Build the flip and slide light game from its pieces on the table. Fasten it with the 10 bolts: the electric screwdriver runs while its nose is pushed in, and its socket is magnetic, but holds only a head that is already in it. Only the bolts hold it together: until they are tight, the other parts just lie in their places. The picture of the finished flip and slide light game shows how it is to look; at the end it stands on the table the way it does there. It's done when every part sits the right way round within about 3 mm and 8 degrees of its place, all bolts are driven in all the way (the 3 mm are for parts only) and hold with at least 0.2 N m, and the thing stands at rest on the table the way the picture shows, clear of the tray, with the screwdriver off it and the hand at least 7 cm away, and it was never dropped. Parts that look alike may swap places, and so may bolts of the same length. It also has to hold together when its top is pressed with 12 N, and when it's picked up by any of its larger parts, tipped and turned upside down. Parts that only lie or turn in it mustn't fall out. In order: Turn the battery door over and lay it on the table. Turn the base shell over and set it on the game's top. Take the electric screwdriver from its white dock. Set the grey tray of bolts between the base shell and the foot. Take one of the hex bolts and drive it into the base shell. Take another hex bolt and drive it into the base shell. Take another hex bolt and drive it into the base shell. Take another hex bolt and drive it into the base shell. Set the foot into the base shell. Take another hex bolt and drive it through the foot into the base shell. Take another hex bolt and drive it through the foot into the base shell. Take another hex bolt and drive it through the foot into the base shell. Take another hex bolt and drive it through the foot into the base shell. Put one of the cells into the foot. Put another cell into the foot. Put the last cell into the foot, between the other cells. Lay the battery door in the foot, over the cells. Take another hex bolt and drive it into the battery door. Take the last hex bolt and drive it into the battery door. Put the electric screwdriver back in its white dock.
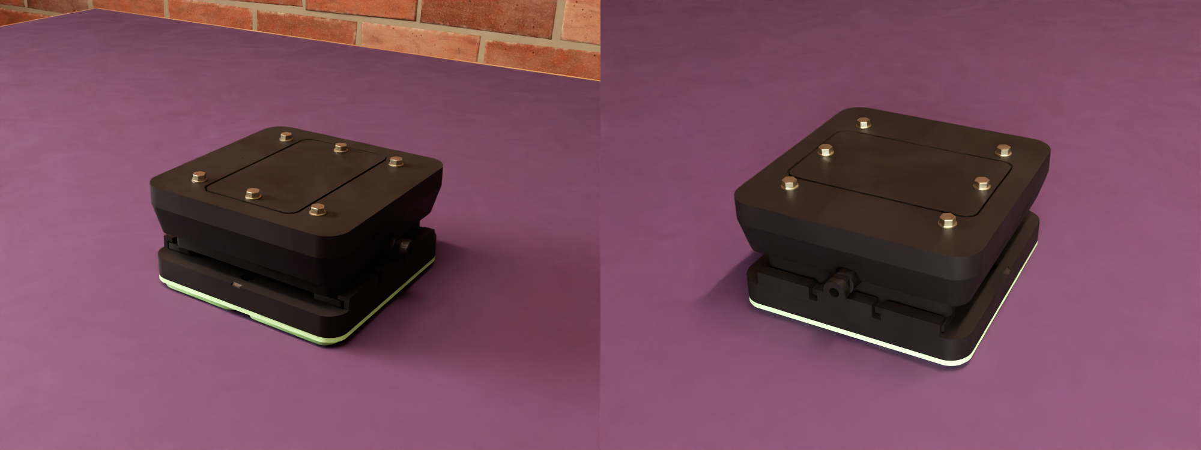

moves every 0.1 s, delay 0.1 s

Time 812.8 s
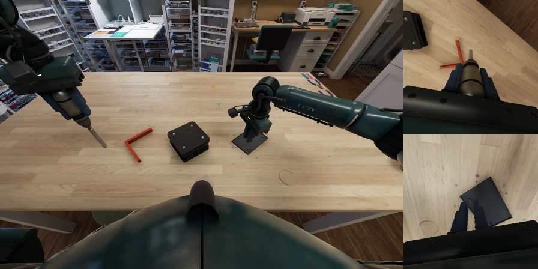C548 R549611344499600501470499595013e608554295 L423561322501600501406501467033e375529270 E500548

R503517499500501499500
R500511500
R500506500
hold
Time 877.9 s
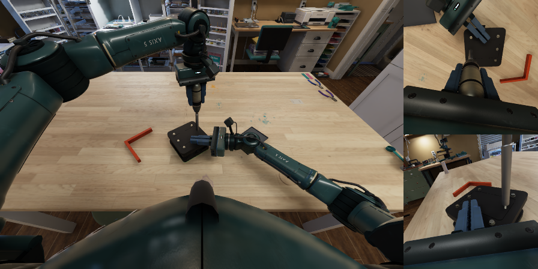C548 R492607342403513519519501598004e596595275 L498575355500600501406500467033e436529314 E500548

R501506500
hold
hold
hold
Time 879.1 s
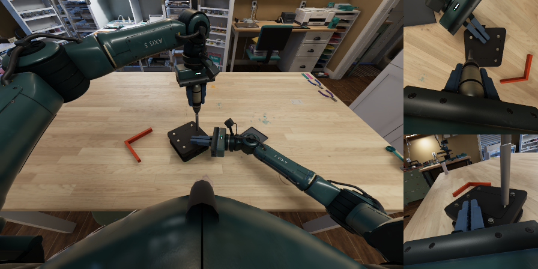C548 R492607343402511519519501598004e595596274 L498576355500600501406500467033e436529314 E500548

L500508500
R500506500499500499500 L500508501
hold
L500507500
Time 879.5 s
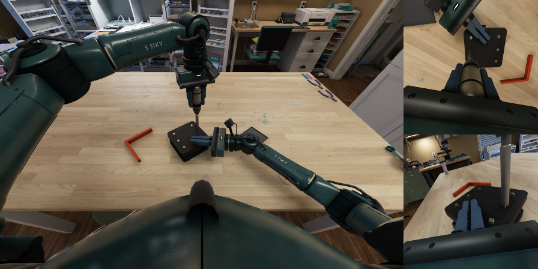C548 R492607343402511519519501598004e595596275 L498577355500600501406500467033e436530314 E500548

hold
L500507500
L500507501
hold
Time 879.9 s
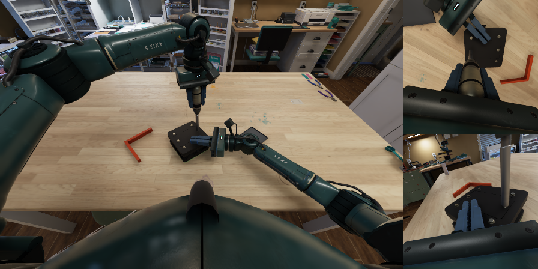C548 R492607343402511519519501598004e595596275 L498577355500600501406500466033e436530314 E500548

hold
hold
hold
hold
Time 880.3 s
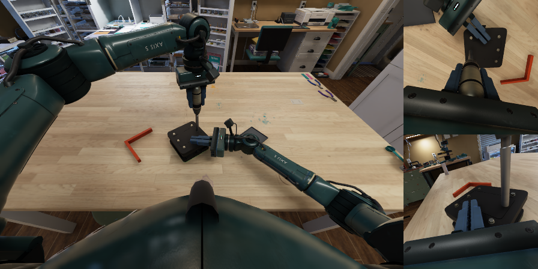C548 R492607343402511519519501598004e595596275 L498577355500600501406500466033e436530314 E500548

L500507500
hold
L500507501
L500508501
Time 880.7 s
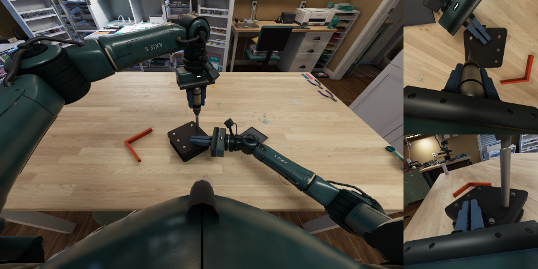C548 R492607343402511519519501598004e595596275 L498578355500600501406500466033e436530314 E500548

hold
hold
hold
hold
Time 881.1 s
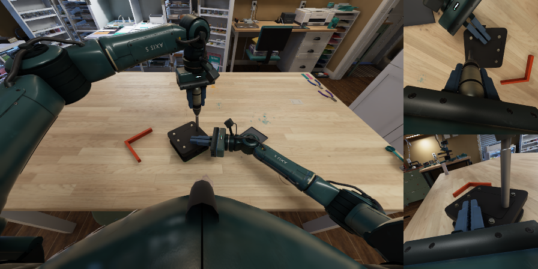C548 R492607343402511519519501598004e595596275 L498578355500600501406500466033e436531314 E500548

L500508500
hold
hold
hold
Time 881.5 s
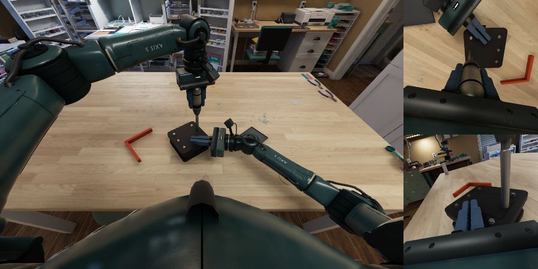C548 R492607343402511519519501598004e595596275 L498578355500600501406500466033e436531314 E500548

hold
L500508501
hold
hold
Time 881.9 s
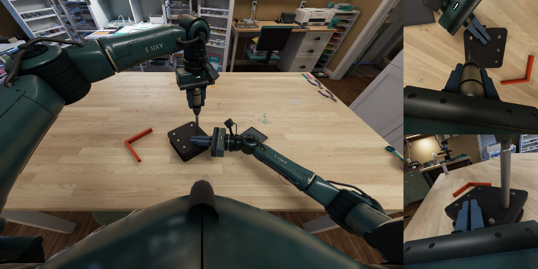C548 R492607343402511519519501598004e595596275 L498578355500600501406500466033e436531315 E500548

hold
hold
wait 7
L500506500
L500504501
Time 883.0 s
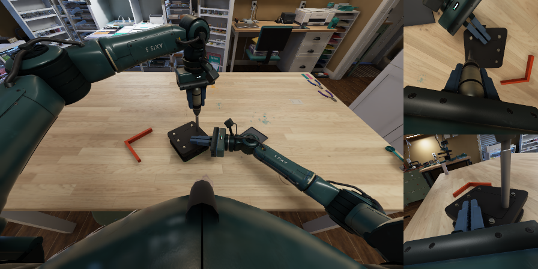C548 R492607343402511519519501598004e595596275 L498578355500600501406500466033e436531315 E500548

L501498501
L501491501
L500482500
L498470499
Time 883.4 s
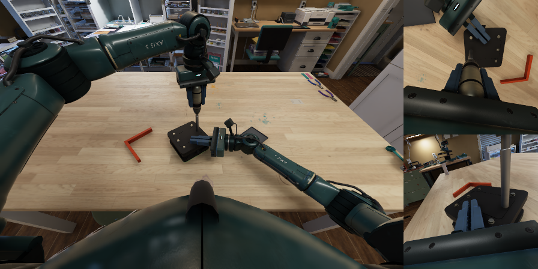C548 R492607343402511519519501598004e595596274 L498576355500600501406500467033e437530314 E500548

L495466497
L493467496
L485473493
L476480490e475488494
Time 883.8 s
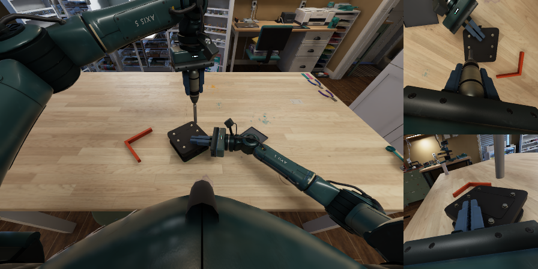C548 R492607343402511519519501598004e595596274 L496562354500600501406500467033e436524313 E500548

R501506499 L466489487e463489490
L458495484
L456499481
L457499481
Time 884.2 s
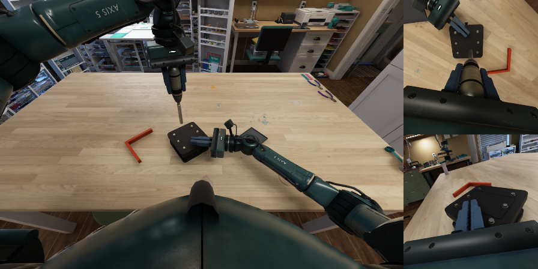C548 R492608343402511519519501598004e594597274 L483559349500600501406501467033e422521310 E500548

L455500481
L453501481
L452501481e459503473
L456500481
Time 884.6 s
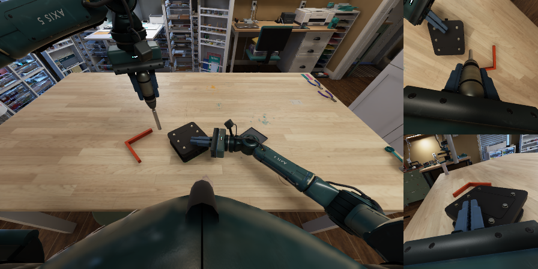C548 R492608343402511519519501598004e595597274 L462560340500600501406501467033e404523301 E500548

L457499481
L458498480
L457498480
L457498481
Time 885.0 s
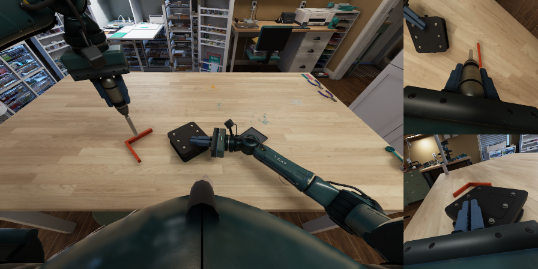C548 R492608343402511519519501598004e595597274 L444559331500600501406501467033e389525289 E500548

L459499482
L462501482
L468504485
L476505489
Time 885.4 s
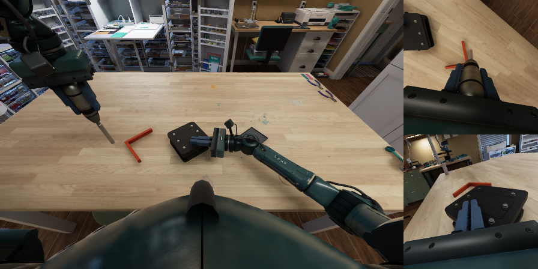C548 R492608343402511519519501598004e595597274 L427559324500600501406501467033e378528276 E500548

L487505495
L495504499
L499503501
hold
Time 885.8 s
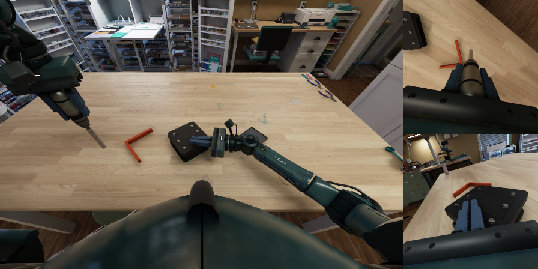C548 R492608343402511519519501598004e595597274 L422561322500600501406500467033e375530269 E500548

hold
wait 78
R501505500 L497499502
R501503500 L492499506
R503498499 L484497513
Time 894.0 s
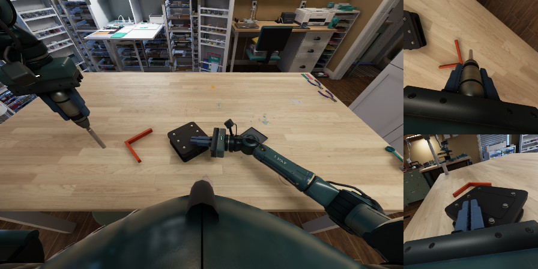C548 R492608343402511519519501598004e595597274 L422561322500600501406500467033e375530269 E500548

R505491499 L475495521
R511482498 L467492527e502495504
R517476497501500499540e522484501 L461490531
R526473496503499496540 L458489532
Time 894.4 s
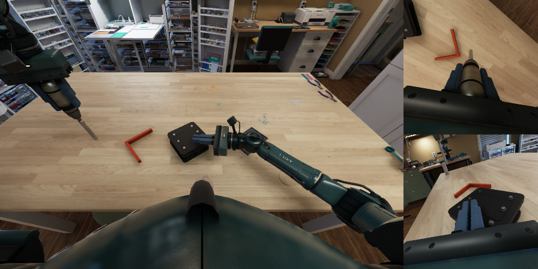C548 R496604342403512519519501598004e598595274 L410560331500600500406501467033e376531270 E500548

R533473494506498491540 L457490532e508494513
R538474492510497485540 L463490529
R542477490514494478538 L468492525
R546479489517491473500 L478495518
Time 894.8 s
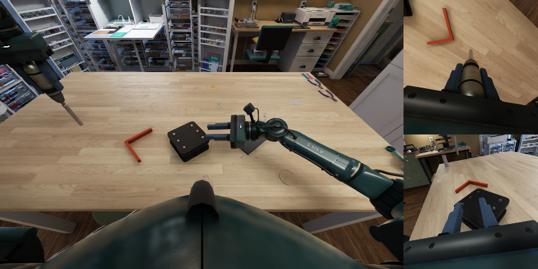C548 R509592339405526518516488598038e612582274 L394555344501600500406501466033e379527275 E500548

R549479489518489471500 L486497510
R552478488518487469500 L494498504
R554476488517484468500
R556477488515481468500
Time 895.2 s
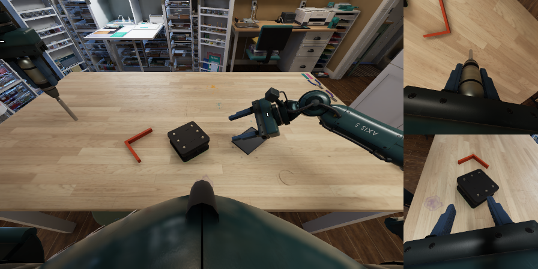C548 R529582334421559515489462592062e625562272 L389554348500600501406500467033e381526279 E500548

R555479488513480470500
R554478488511478471500
R552478488509477471500
R552479489506476471500
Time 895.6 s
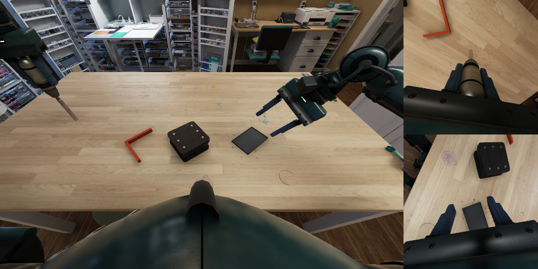C548 R551573328449585509447460575062e629550270 L389554348500600501406500467033e381526279 E500548

R551479491504476472500
R549478492502476474500e498482508
R545478492500477476500e499479505 Le500499500
R536481492498482481500e500480501
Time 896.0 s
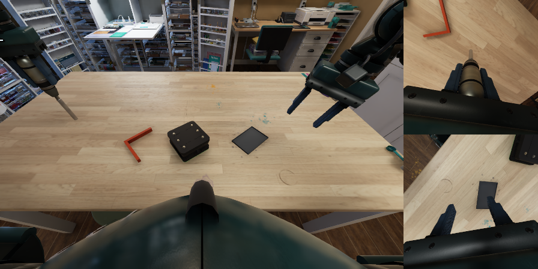C548 R572564324482598504415483550062e629541271 L389553348500600501406500467033e381525279 E500548

R525487494498487487500
R515496496499493493500e501491498
R506499499499497497500 Le501505501
R501499500500499499500e500497500
